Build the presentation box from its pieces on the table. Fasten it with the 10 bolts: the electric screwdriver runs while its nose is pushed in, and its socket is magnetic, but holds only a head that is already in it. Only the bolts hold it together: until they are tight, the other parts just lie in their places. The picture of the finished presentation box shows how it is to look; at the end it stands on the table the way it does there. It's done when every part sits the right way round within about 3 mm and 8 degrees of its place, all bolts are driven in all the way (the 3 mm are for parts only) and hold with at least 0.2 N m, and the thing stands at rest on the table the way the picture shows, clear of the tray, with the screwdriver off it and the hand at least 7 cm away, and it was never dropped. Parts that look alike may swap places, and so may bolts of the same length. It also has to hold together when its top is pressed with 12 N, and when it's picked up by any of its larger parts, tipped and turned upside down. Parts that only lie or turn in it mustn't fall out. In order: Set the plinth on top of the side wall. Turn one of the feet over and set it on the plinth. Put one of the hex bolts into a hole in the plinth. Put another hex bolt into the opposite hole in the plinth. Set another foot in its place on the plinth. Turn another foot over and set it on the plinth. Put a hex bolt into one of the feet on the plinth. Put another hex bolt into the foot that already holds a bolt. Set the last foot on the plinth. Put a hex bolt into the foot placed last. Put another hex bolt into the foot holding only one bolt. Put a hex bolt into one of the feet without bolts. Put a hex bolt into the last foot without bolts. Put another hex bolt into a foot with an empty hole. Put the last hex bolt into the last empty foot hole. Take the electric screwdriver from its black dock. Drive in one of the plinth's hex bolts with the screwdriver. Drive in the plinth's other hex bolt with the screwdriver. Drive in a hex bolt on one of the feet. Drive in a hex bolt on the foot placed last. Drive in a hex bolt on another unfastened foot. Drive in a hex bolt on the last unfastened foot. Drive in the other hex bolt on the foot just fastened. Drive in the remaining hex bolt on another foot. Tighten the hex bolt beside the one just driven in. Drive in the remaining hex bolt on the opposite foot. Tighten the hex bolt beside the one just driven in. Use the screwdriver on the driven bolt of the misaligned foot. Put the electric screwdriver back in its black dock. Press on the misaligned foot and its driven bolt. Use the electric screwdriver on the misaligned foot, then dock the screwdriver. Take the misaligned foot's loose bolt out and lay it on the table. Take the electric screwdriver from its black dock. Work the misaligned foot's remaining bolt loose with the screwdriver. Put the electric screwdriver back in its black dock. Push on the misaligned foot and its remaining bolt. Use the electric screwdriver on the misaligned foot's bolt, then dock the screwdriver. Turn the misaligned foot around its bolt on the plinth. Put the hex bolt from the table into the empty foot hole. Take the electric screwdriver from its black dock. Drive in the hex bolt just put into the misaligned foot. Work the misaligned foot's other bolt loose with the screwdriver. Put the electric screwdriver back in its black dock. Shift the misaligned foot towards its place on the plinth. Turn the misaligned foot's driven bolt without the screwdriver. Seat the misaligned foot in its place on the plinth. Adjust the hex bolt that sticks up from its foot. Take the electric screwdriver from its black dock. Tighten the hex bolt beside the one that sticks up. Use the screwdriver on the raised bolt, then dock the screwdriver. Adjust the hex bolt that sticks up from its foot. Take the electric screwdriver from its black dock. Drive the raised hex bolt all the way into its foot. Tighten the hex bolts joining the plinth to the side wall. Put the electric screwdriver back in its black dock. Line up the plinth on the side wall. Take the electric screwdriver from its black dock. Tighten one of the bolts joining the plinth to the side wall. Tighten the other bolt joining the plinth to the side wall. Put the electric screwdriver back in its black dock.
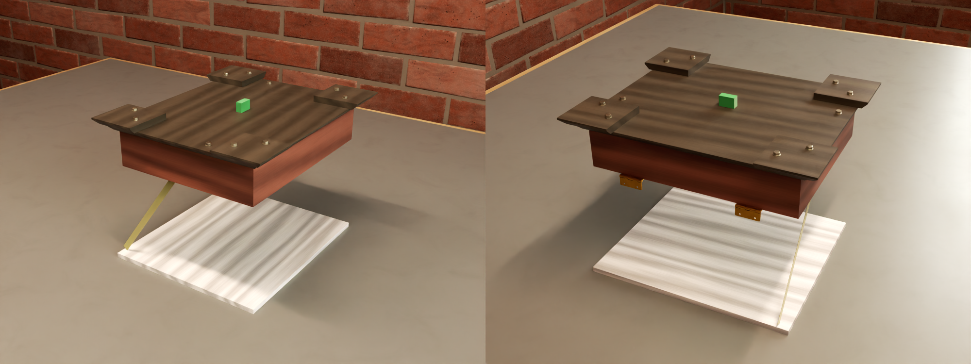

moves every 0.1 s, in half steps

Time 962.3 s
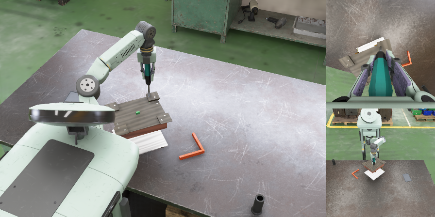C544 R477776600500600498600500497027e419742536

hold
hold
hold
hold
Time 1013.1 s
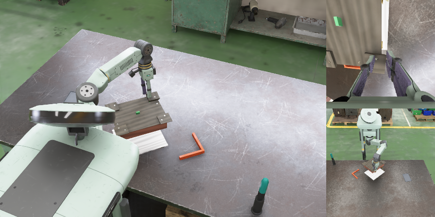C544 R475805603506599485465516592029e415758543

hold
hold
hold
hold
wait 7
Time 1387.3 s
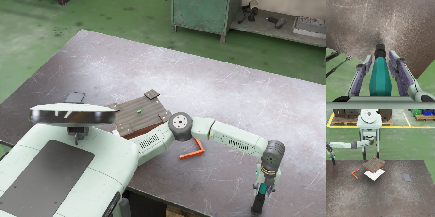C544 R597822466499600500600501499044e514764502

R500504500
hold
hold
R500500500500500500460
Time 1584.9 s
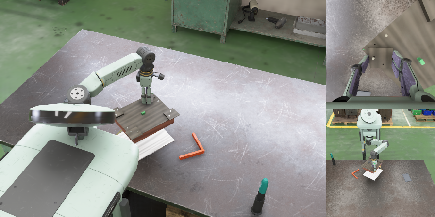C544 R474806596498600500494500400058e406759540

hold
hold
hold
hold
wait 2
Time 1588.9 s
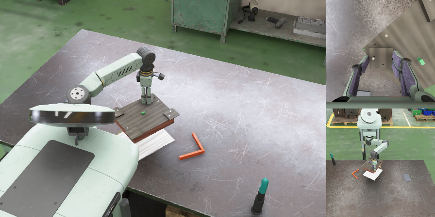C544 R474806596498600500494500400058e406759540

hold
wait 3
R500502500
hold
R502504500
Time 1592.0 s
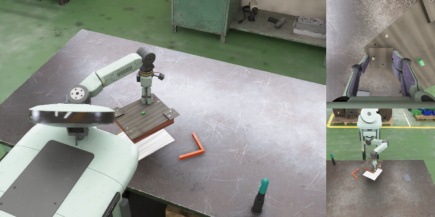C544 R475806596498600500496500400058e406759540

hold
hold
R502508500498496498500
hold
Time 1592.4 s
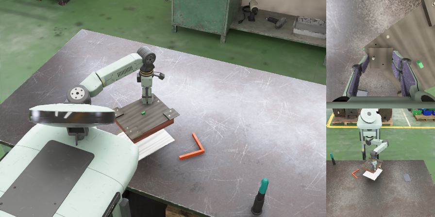C544 R475806596498600500501500400058e407759540

hold
hold
hold
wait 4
R500506500498498500500
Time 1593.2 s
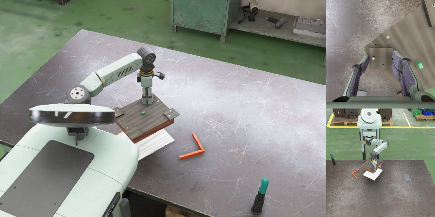C544 R475806596498600500502500400058e407759540

R502506500498494500500
R502506500498490498500
R502506500500486498500
R502506500500484498500
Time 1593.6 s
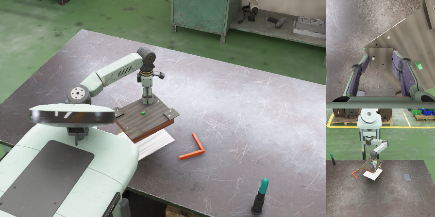C544 R475806596499600500506500400058e407759540

hold
hold
hold
hold
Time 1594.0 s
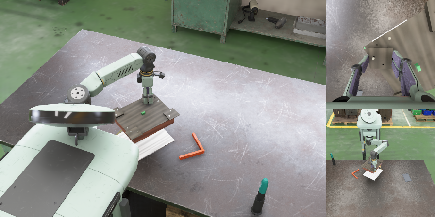C544 R475806596499600500510500400058e407759540

hold
hold
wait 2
R502506500500494500500
R502506500500488500500
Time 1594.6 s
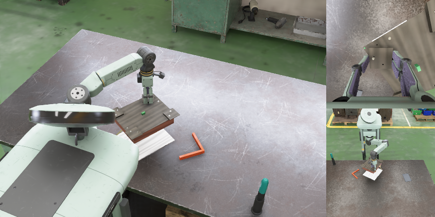C544 R475806596499600500511500401058e407759540

R502506502500482500500
R504506501500480500500
R504506501500480500500
R504506501500480498500
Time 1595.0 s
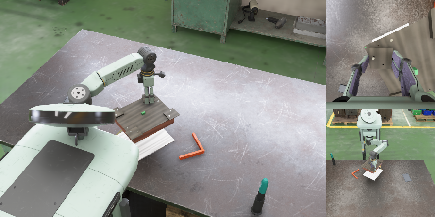C544 R476806596498600500521500402058e408758540

R502506502500484498500
hold
hold
hold
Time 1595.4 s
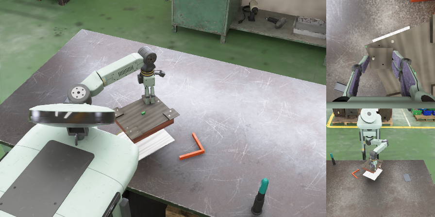C544 R476806596499600500527500404058e407758540

hold
hold
hold
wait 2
R500506502498494500500
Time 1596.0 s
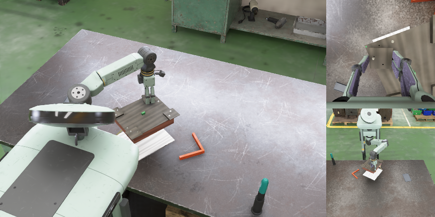C544 R476806596499600500528500404058e407758540

R502506502498488500500
R502506502500484500500
R502506502500482498500
R502506502500480498500
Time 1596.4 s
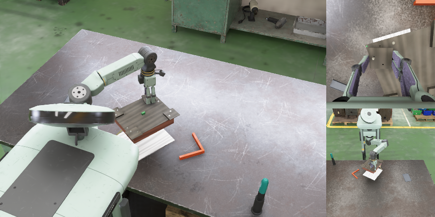C544 R476806596499600500536500407058e408757540

R502506502500480500500
R502506502
R500506502498492498500
R500506502
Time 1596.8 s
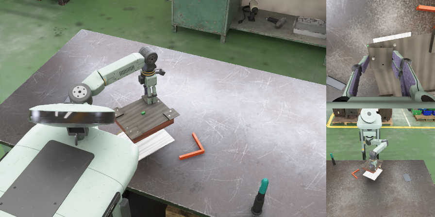C544 R477806596498600499544500410058e409757540

hold
hold
hold
hold
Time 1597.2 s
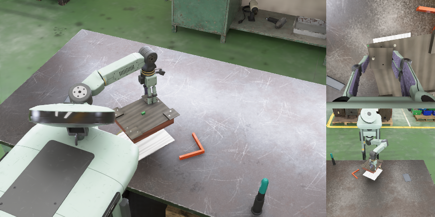C544 R477806596499600499545500410058e409757540

hold
hold
hold
hold
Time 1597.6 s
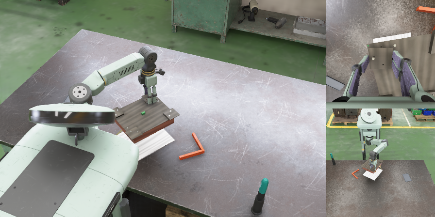C544 R477806596499600499545500411058e409757540

hold
R500506502500496500500
R502506502500488500500
R502506502500482500500
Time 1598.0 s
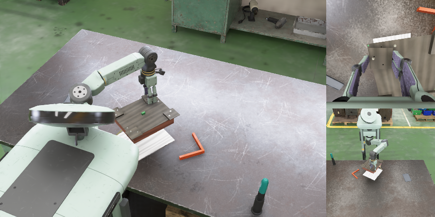C544 R477806596498600499547500412058e409757540

R502506502500482498500
R502506502500482498500
R502506502500484498500
hold
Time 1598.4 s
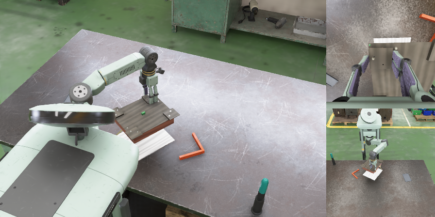C544 R478806597499600499557500418058e409756540

R500506502498496498500
hold
hold
hold
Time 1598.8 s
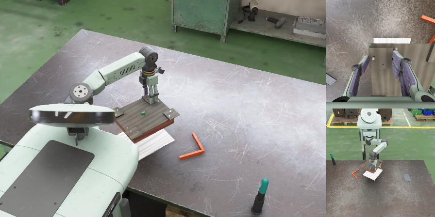C544 R478806597499600499559500419058e410756540

hold
hold
hold
hold
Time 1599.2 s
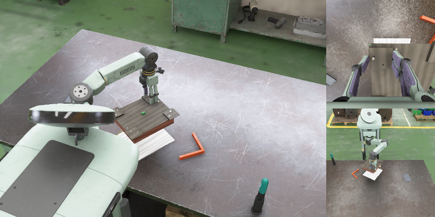C544 R478806597499600499559500419058e409756540

hold
hold
R500504500500498500500
R500504502500492500500
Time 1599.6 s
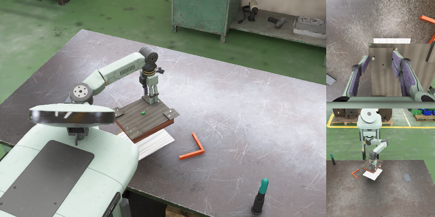C544 R478806597499600499559500419058e409756540

R500504502500486500500
R502504502500484498500
R502504502500482498500
R502504502500482500500
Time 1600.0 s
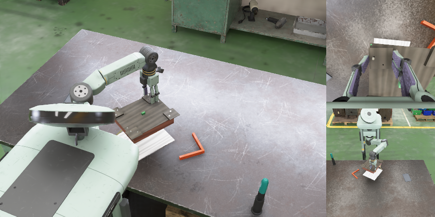C544 R478806597499600499566500425058e410756540

R502504502500484500500
R500504502
hold
hold
hold
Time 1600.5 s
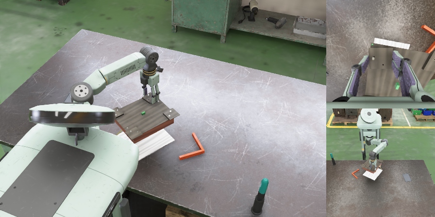C544 R478806597499600499572500431058e410755540

hold
hold
hold
hold
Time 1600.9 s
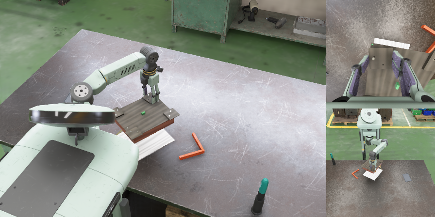C544 R478806597499600499572500431058e410755540

R500504502498496498500
R500504502498490498500
R502504502500486500500
R502504502500484500500
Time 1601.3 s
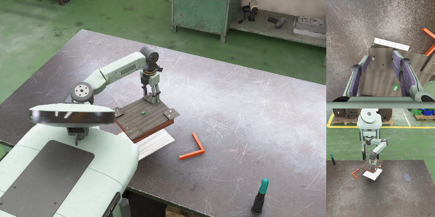C544 R479806597499600499577500436058e411755540

R502504502500484498500
R502506502500482498500
R500506502500486498500
R500506502
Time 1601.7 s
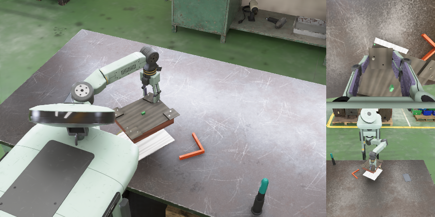C544 R479806598499600499583500444058e411755540

hold
R500506502498498500500
hold
hold
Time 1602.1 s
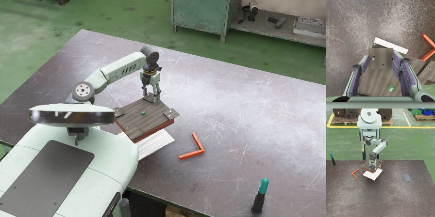C544 R479806598499600498583500445058e412755540

R500506500500500498500
hold
hold
hold
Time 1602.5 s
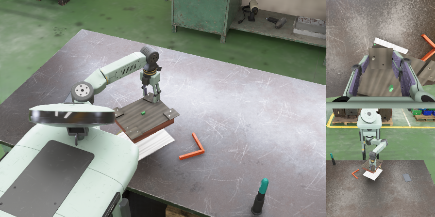C544 R479806598499600499583500445058e411755540

hold
hold
hold
hold
hold
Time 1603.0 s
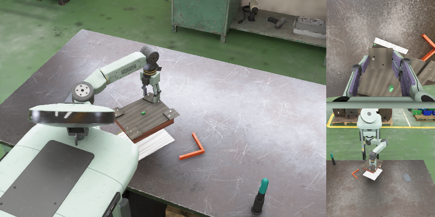C544 R479806598499600499583500445058e411755540

hold
hold
hold
hold
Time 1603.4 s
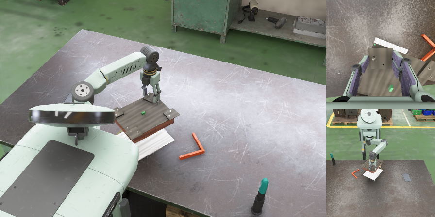C544 R479806598499600499583500445058e411755540

hold
hold
hold
hold
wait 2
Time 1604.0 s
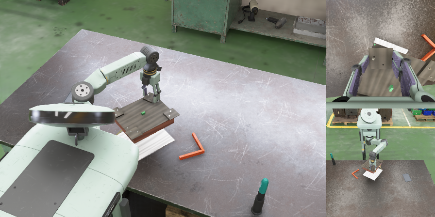C544 R479806598499600499583500445058e411755540

hold
hold
hold
hold
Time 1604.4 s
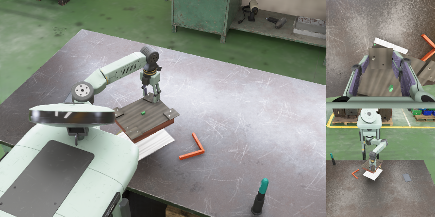C544 R479806598499600499583500445058e411755540

hold
hold
hold
hold
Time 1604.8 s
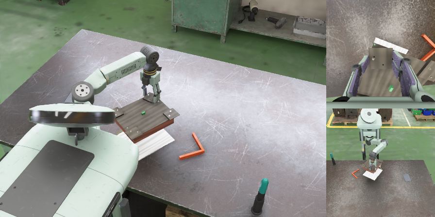C544 R479806598499600499583500445058e411755540

hold
hold
hold
hold
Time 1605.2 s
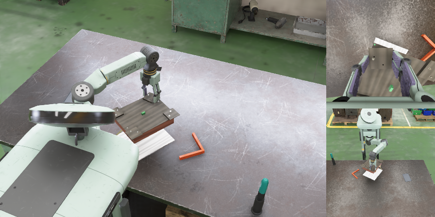C544 R479806598499600499583500445058e411755540

hold
hold
hold
hold
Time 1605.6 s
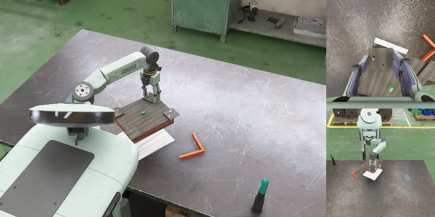C544 R479806598499600499583500445058e411755540

hold
hold
hold
hold
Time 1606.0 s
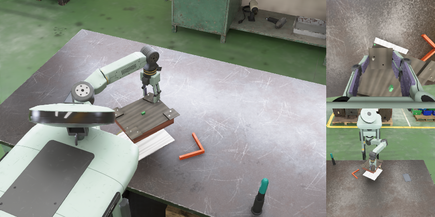C544 R479806598499600499583500445058e411755540

hold
hold
hold
hold
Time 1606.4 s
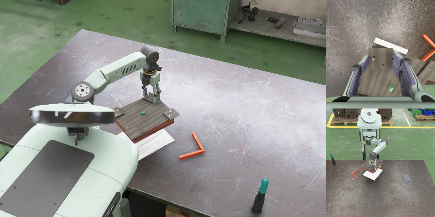C544 R479806598499600499583500445058e411755540

hold
R500504500
hold
R500502500
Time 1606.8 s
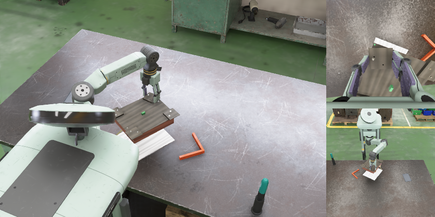C544 R479806598499600499583500444058e411755540

R500500500
R500498500
hold
R500496500
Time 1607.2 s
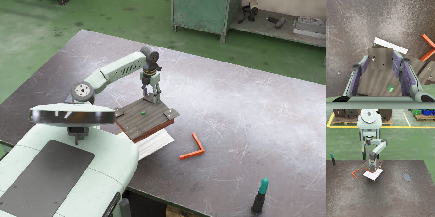C544 R479806598499600498583500445058e411755540

hold
hold
hold
hold
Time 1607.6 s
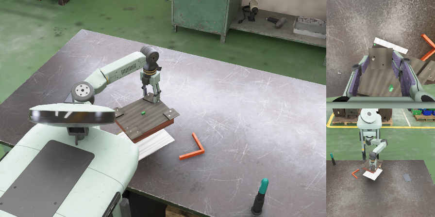C544 R479806598499600498583500445058e411755540

hold
hold
hold
hold
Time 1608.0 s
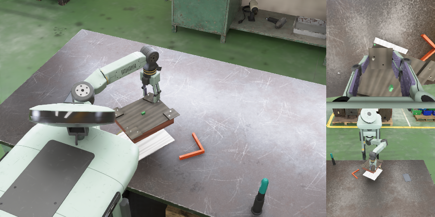C544 R479806598499600498583500445058e411755540

hold
hold
hold
hold
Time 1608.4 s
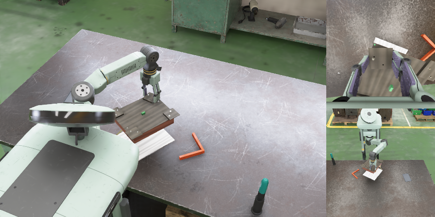C544 R479806598499600498583500445058e411755540

hold
hold
hold
hold
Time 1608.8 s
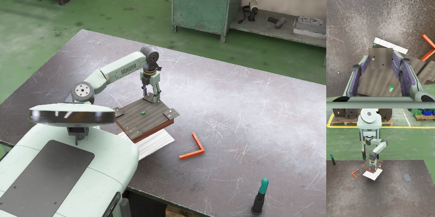C544 R479806598499600498583500445058e411755540

hold
hold
hold
hold
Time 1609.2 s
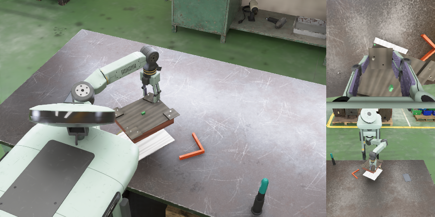C544 R479806598499600498583500445058e411755540

hold
hold
hold
hold
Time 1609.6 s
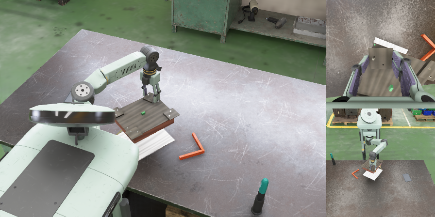C544 R479806598499600498583500445058e411755540

hold
hold
hold
hold
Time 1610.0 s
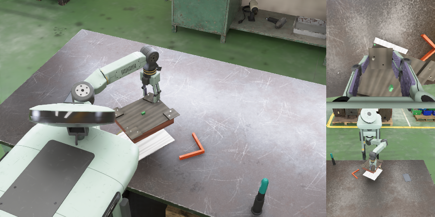C544 R479806598499600498583500445058e411755540

hold
hold
hold
hold
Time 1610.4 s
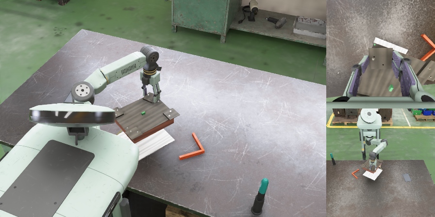C544 R479806598499600498583500445058e411755540

hold
hold
hold
hold
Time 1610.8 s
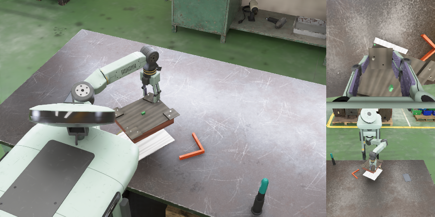C544 R479806598499600498583500445058e411755540

hold
hold
hold
hold
